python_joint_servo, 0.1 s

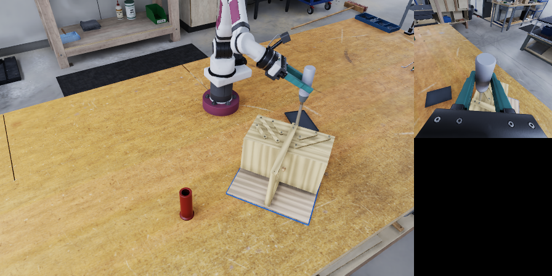R joints 24 9 111 50 74 49, 445 25 348, 57 66 -49, 76 -65 -1, 33. Camera 1007 -669 880, -64 38 -67, 50 86 1
arm.servo_j([0.418, 0.163, 1.933, 0.870, 1.287, 0.854])
arm.gripper.move(0.033)

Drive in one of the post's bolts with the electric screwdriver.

arm.servo_j([0.435, 0.161, 1.952, 0.869, 1.299, 0.827])
arm.gripper.move(0.000)
